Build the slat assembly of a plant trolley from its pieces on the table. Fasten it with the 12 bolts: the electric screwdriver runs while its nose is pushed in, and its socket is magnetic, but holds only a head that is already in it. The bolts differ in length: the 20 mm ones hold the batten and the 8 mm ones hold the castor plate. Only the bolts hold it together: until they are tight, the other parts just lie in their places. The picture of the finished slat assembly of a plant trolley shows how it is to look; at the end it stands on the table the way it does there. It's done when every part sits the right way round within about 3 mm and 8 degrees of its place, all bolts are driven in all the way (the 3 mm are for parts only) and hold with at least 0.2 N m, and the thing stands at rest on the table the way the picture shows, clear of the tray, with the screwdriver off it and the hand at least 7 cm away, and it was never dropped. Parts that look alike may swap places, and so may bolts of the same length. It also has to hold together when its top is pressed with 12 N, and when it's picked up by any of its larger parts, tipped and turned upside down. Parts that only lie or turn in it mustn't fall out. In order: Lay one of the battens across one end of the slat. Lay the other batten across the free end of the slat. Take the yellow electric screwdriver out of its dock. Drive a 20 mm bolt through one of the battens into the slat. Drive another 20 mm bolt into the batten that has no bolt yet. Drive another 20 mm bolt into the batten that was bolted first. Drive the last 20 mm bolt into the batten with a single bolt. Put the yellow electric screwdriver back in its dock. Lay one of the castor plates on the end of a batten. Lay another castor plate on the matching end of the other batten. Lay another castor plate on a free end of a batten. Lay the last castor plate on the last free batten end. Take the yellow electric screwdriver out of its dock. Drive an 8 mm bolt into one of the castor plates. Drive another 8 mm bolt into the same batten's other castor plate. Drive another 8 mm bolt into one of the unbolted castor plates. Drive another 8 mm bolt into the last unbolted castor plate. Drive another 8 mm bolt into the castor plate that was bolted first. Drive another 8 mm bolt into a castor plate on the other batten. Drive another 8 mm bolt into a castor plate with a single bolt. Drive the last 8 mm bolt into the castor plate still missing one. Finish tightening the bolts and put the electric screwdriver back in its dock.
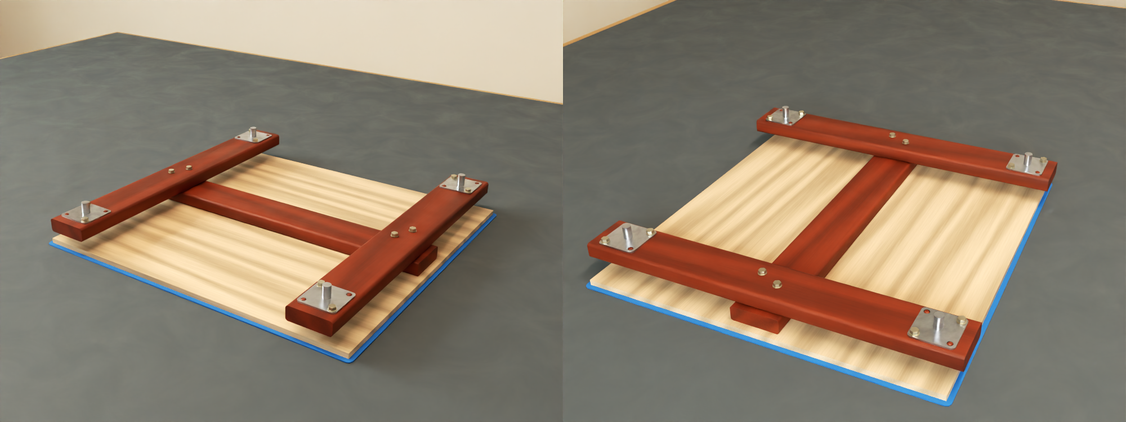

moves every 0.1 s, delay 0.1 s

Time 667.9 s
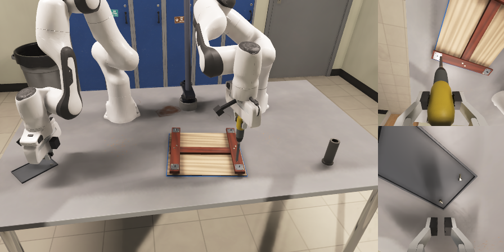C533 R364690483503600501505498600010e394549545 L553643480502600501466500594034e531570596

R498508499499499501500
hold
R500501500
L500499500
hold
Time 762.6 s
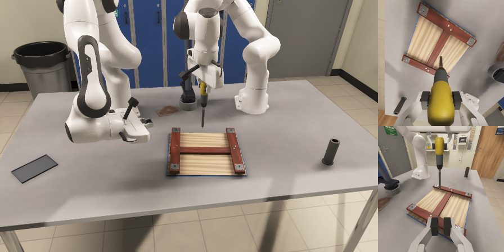C533 R469645485587515547548500412008e411549538 L521626515500600501448499585034e544556630

R470467502 L535513535500492499500
R474471502 L535513534501492499500
R481478500 L536514534501493499500e502522537
R488487500 L535515533500493499500e491537539
R494495500 L533515532500493499500e483550537
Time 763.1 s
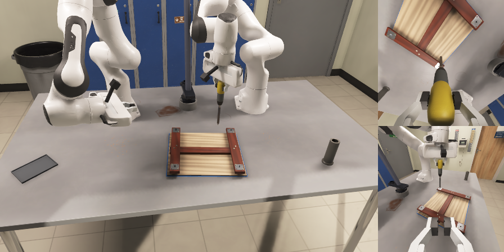C533 R455629486587515548548500412008e410543549 L541635536500600501435499576034e546567655

R499498500 L529515528500493499500e482554530
L521515520500495499500e485546520
L513514512500497499500e489533511
L506511505
L502507502
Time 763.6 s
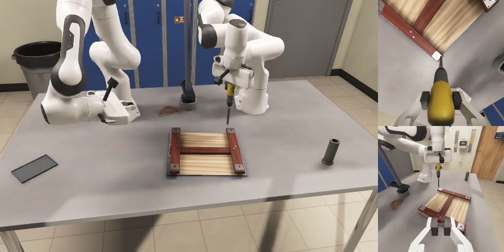C533 R455629486587514548548500412008e410543549 L551642545501600500430500571034e540586665

hold
L500500500
hold
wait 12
L500500500
L501503500
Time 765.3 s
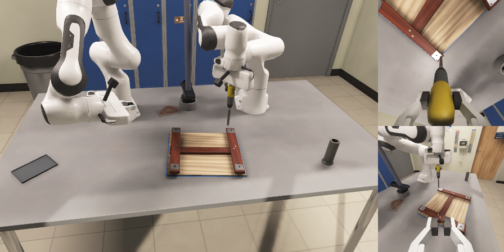C533 R455629486587514548548500413008e410543549 L551643545501600501430500571034e539587665

L502505499
L502506499
L501505500
L500504500
L500503500
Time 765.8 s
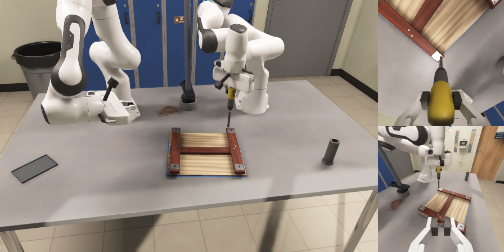C533 R455629486587514548548500413008e410543549 L551647545501600501430500571034e539587664

L500502499
hold
L500500500
L501500501
L501500501
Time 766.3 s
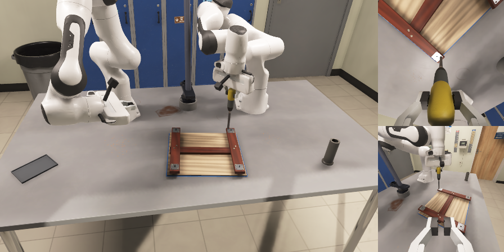C533 R455629486587514548548500413008e410543549 L552647545501600500430500571034e539587664

L500500502
hold
L499501501
L499501499
hold
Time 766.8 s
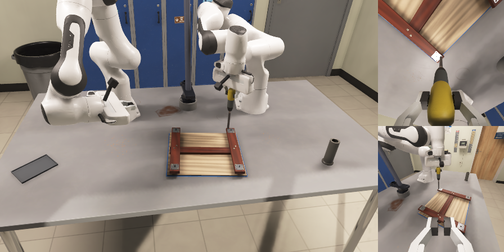C533 R455629486587514548548500413008e410543549 L551648545501600501430500571034e539587665

L500500499
L501500500
hold
hold
hold
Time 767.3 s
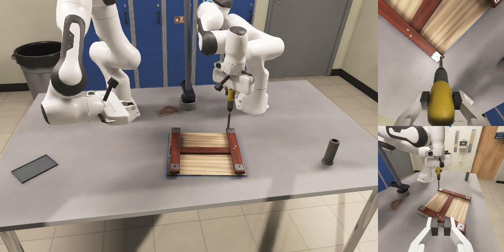C533 R455629486587514548548500413008e410543549 L552648545501600501430500571034e539587664

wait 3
L499499500
L498499501
hold
hold
L500501500501500501500
L499502500
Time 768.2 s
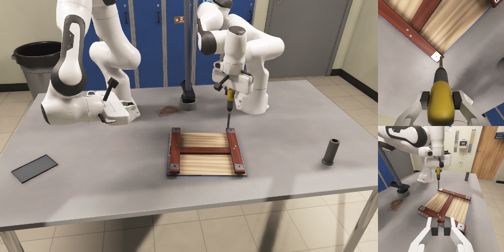C533 R455629486587514548548500413008e410543549 L551648545501600501430500571034e539587665

hold
L499501501
hold
hold
hold
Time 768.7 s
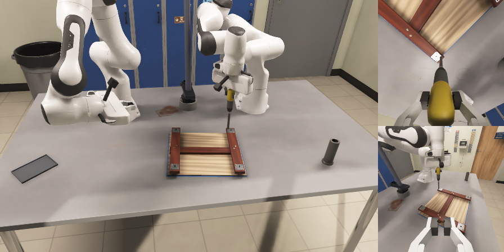C533 R455629486587514548548500413008e410543549 L551648545502600500430501571034e539588665

hold
L500501500
L501501500
L502501499
L501501499
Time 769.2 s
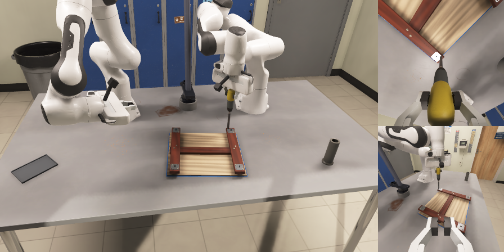C533 R455629486587514548548500413008e410543549 L551648545501600501430500571034e539587664

L501501498
hold
hold
hold
hold
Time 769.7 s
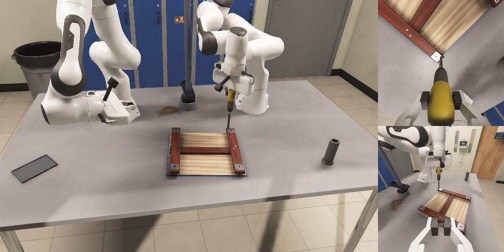C533 R455629486587514548548500413008e410543549 L552649545501600502429499571034e538586663

L500501501
hold
hold
hold
hold
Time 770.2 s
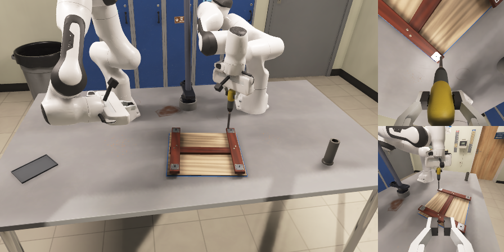C533 R455629486587514548548500413008e410543549 L552648545501600501430500571034e539587664

hold
hold
hold
hold
L500500500
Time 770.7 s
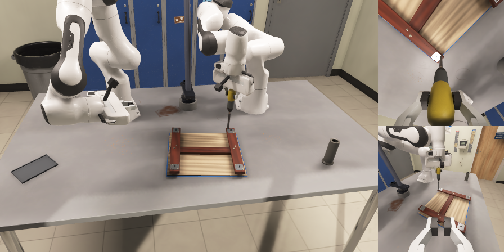C533 R455629486587514548548500413008e410543549 L552648545501600501430500571034e539587664

hold
hold
hold
hold
hold
